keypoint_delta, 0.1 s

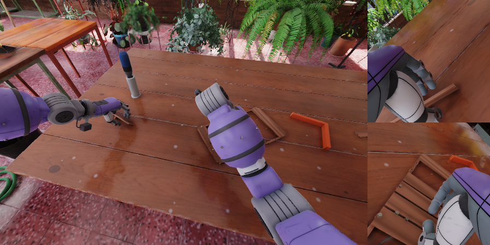R 176 441 345, 6 100 2, 92 -6 39, 4, tips 17 33 106, 18 61 108, 7 44 74, -10 41 66. L -255 454 399, 12 98 17, -55 21 -81, 29, tips 15 -25 124, 24 -69 125, 6 -68 125, -10 -40 66. Base. Head 13 50. Camera 480, 0 77 64, 100 0 0

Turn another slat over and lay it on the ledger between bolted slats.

R500500500496500498504500502t500500500i500500500m500500500r500500500 L499499500504499505496502495t500496500i500504500m500505500r500500500 E499500
